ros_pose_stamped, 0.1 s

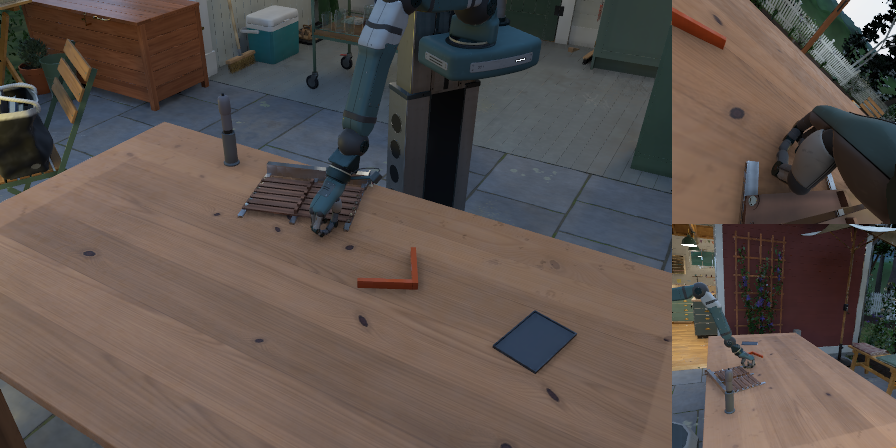R 311 -563 -4, 3 -3 -100, 36 -93 4, 0, tips 18 39 106, 19 51 108, 7 44 64. Base. Camera 1489 -1066 880, -76 34 -55, 42 91 -1
pose: {position: {x: 0.3115, y: -0.5634, z: -0.0039}, orientation: {x: 0.982, y: 0.186, z: 0.012, w: 0.017}}
gripper: {position: 0.0000}
thumb: {thumb_x: 0.0177, thumb_y: 0.0390, thumb_z: 0.1060}
index: {index_x: 0.0195, index_y: 0.0512, index_z: 0.1081}
middle: {middle_x: 0.0067, middle_y: 0.0444, middle_z: 0.0639}
base: {forward: 0.0000, left: 0.0000, turn_left: 0.000}

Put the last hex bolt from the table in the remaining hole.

pose: {position: {x: 0.3121, y: -0.5642, z: -0.0005}, orientation: {x: 0.982, y: 0.186, z: 0.012, w: 0.016}}
thumb: {thumb_x: 0.0186, thumb_y: 0.0446, thumb_z: 0.1029}
index: {index_x: 0.0203, index_y: 0.0452, index_z: 0.1041}
middle: {middle_x: 0.0067, middle_y: 0.0443, middle_z: 0.0639}
